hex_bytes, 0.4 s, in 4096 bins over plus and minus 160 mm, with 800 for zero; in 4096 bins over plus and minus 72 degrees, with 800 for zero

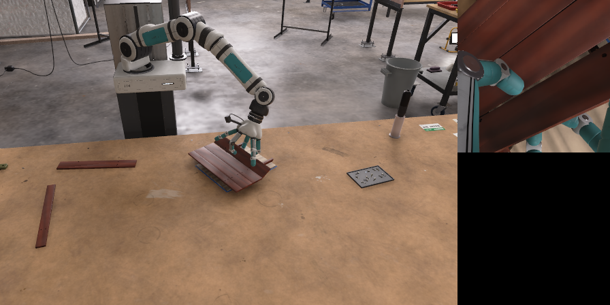R 39 816 1190, -39 87 -30, 68 49 54, 42, tips 0 -29 133, 112 -36 129, 17 23 132, -17 23 132, -113 -37 129. Base. Camera 864, 0 56 83, 100 0 0

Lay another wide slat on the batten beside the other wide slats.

7FC80C7EE800800800D188008558018008008007CF7BE8038317BB801800800800800800800
